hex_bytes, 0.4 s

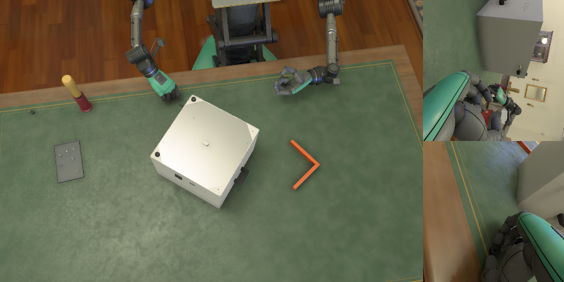R -169 1300 699, 0 100 0, 80 0 -60, 10, tips 18 29 107, 17 66 108, 6 43 74, -9 40 66, -21 39 59. L 233 1169 700, -85 -49 21, 49 -55 68, 13, tips 17 -27 107, 17 -67 108, 7 -43 74, -10 -40 66, -22 -39 60. Base. Camera 1296, 0 93 36, 100 0 0

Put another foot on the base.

80A7FB7FF800800800ECB80080D7FA8067F27FA8078007DA8008077D180C7FF7DC800800800800800800DDE800800800800800800800800800800800800800800800800800800
